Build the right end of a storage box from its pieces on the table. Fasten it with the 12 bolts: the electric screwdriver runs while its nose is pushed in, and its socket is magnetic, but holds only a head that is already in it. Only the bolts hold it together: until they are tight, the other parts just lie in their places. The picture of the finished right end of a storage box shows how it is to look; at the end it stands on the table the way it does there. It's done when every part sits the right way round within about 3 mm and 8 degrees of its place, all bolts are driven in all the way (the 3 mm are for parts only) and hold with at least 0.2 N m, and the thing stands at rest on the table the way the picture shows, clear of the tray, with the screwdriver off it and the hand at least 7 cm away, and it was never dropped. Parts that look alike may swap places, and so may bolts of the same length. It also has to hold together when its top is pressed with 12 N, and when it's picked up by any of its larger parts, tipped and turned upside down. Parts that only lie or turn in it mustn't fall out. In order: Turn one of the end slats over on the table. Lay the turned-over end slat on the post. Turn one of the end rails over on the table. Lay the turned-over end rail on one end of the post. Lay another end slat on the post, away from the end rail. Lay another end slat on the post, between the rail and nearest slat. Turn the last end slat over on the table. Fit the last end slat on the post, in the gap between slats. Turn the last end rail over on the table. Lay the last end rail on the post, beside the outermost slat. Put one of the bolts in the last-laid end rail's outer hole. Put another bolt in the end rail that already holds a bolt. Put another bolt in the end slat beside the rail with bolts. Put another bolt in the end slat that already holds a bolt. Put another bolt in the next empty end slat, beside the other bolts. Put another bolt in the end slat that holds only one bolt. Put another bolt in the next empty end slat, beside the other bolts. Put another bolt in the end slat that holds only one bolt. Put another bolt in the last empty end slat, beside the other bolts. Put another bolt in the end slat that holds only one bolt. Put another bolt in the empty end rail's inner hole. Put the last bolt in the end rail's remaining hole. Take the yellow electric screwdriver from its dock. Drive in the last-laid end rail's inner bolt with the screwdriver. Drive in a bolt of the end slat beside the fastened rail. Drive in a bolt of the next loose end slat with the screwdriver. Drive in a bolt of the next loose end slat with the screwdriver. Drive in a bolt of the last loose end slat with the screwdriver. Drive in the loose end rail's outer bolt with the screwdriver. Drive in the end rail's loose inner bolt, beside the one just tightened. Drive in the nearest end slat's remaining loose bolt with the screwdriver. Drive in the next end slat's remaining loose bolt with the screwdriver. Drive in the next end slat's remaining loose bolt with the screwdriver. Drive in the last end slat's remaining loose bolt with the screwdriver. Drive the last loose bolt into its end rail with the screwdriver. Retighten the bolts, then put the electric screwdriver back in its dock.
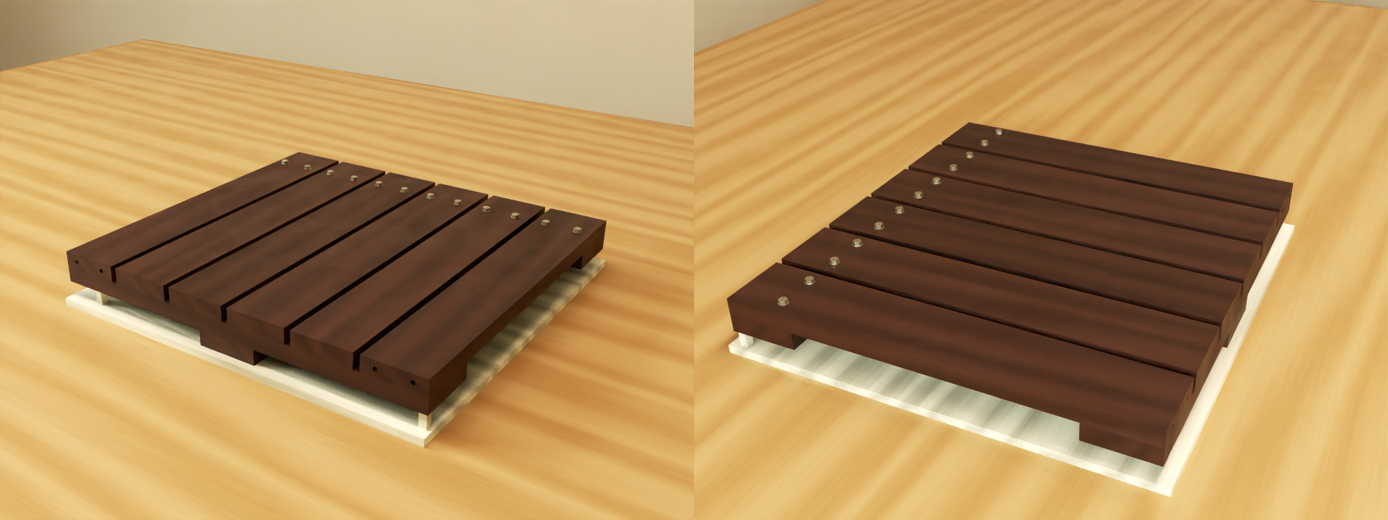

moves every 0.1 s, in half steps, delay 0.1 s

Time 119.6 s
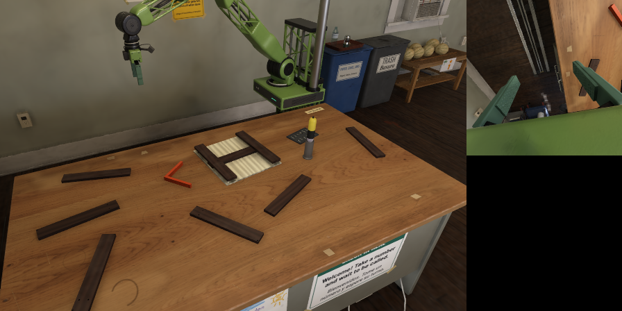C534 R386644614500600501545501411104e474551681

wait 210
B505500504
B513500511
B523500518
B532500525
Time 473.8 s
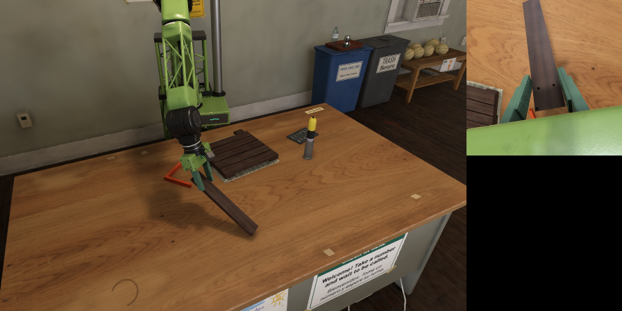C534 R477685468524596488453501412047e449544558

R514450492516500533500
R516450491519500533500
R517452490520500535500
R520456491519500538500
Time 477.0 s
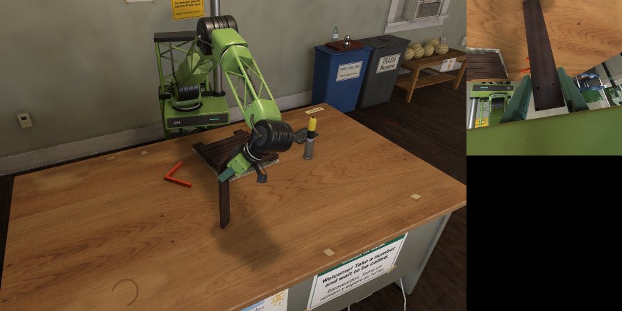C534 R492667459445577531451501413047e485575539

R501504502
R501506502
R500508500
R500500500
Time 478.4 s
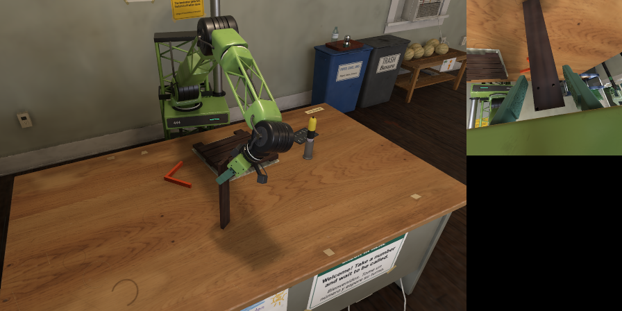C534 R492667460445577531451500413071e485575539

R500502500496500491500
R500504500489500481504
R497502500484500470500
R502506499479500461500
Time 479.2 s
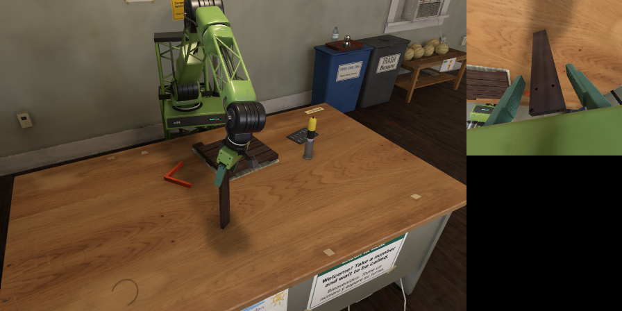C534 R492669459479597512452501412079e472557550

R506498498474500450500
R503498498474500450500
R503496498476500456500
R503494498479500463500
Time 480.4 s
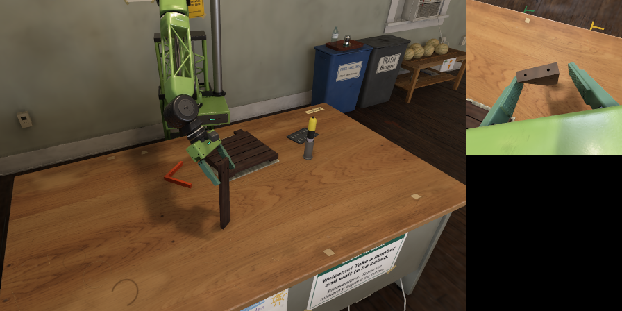C534 R494666458558576469453500412087e446540562

R502492499486500473500
R499492498489500478500
R499496498494500487500
R500498500
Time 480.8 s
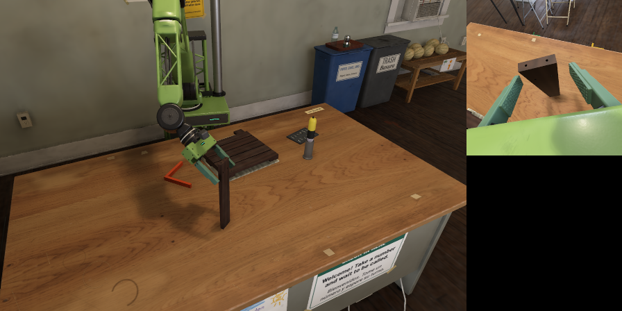C534 R494665458571559462453500412090e441542560

hold
hold
hold
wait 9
R500500500500500500464
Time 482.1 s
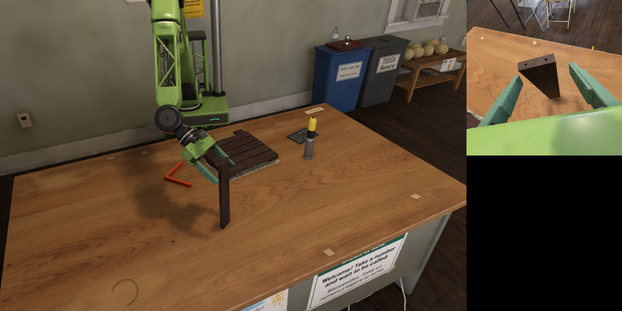C534 R494664458572558462453500412090e441542560

hold
R498500501500500500460
R498500501500500500460
R500500500500500500460
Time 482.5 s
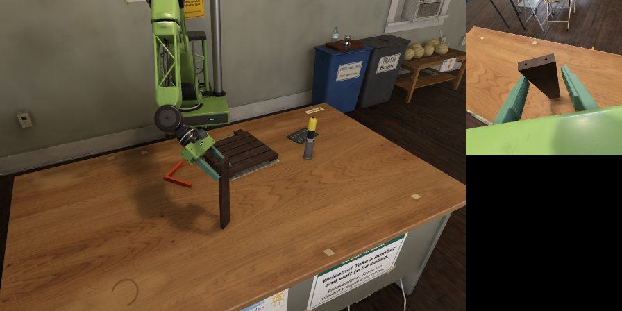C534 R494664458572558462453500412053e441542560

R500500500500500500490
R503496500501500502490
R508484497506498508490
R515478494509498516500
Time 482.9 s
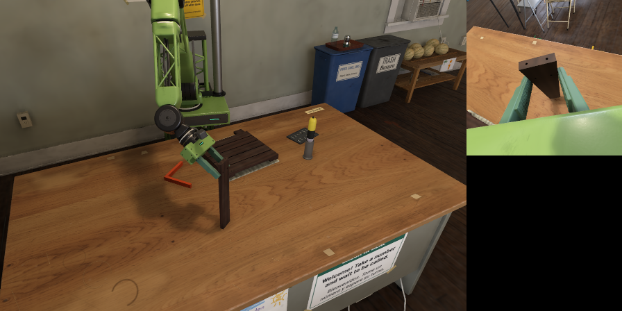C534 R494664458572558462453500412047e441541560

R519486492511500522500
R519498489514500527500
R521502488515500528500
R521510488515500528500
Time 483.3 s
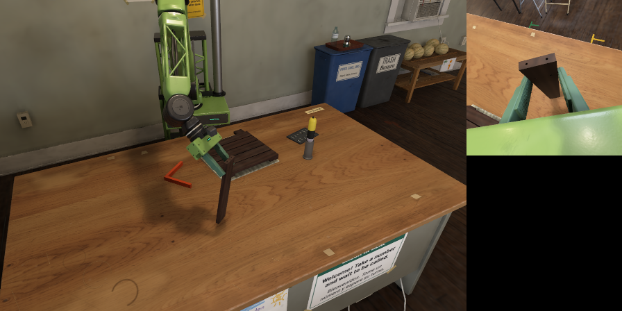C534 R498661457562572469454501411047e446540563

R521518488515500528500
R520524486515502528500
R521530488516502530500
R521536488516500533500
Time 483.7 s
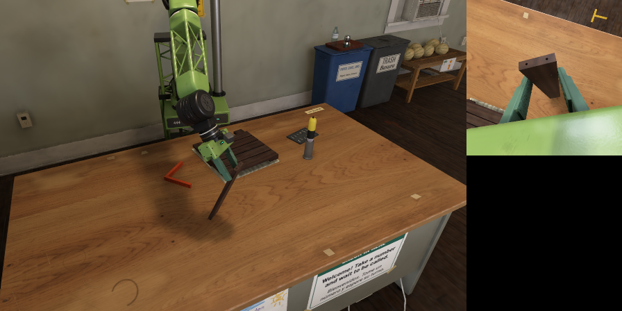C534 R502665454545587478453501412047e454543560

R524546488518500536500
R524558488521500539500
R524572488524500544500
R521584488526500548500
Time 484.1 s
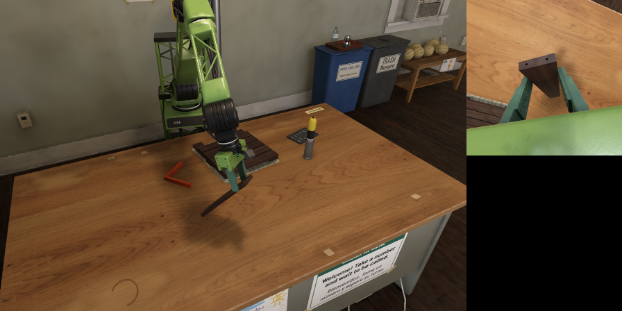C534 R507675451520598491453501412047e466553552

R516588488526500548500
R513590491524500544500
R511592495523500543500
R506590498522500541500
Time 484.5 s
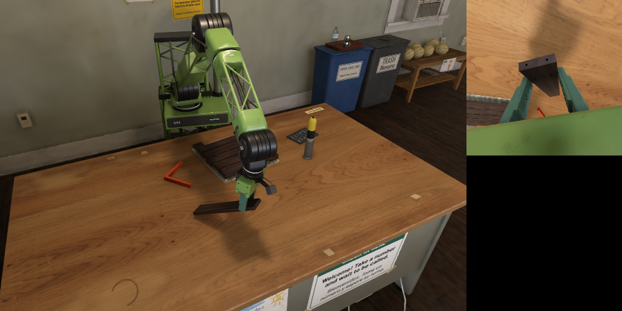C534 R511693448485598510452502412047e483576537

R504588499522500538500
R503580500519500533500
R501574502515500528500
R500556503511498519500
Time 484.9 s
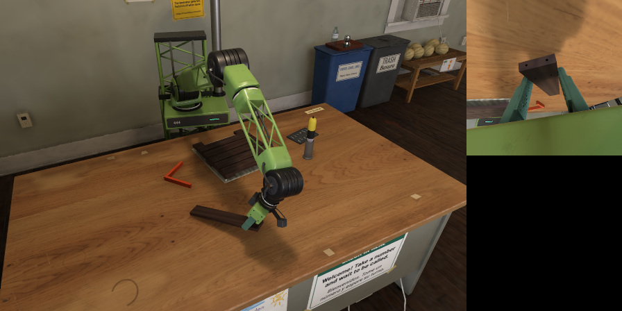C534 R512712448459588524452501413047e495602526

R500538503507498510500
R500518503
R500506500500500500500
hold
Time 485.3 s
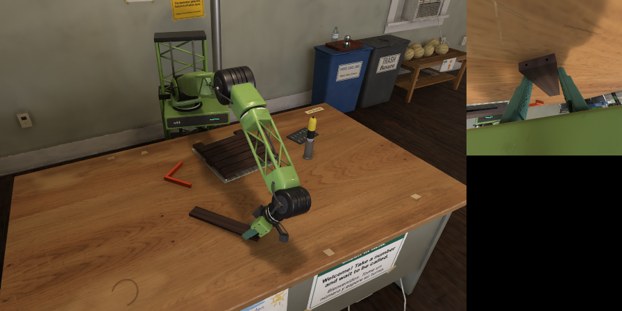C534 R511721448450582528452501412047e500614523

hold
hold
R501502502
R501506502
R501508502
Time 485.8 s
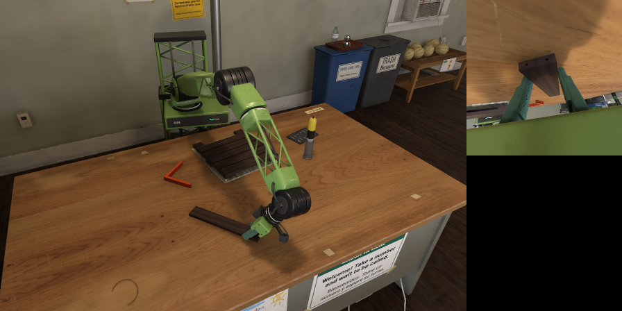C534 R512721448450582528452501412047e500614523

R501510502
R501508502
R500506500
R500506500
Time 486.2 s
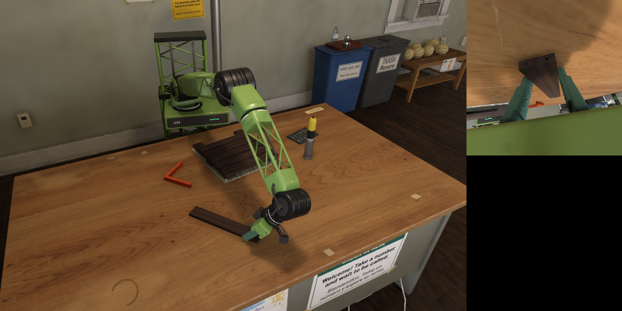C534 R512723448450582528452501412047e500615522

R500508500
R500506500
R500500500
hold
hold
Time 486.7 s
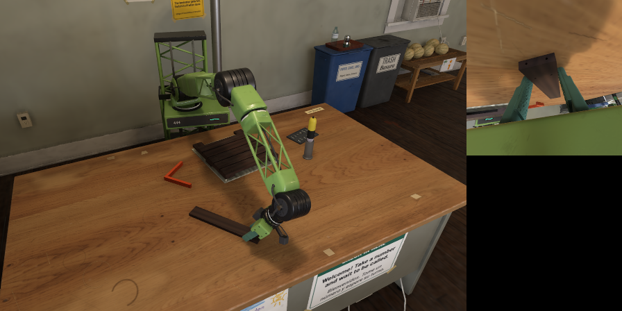C534 R512723448450582528452501412047e500616522

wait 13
R500500500500500500514
R500500500500500500511
hold
hold
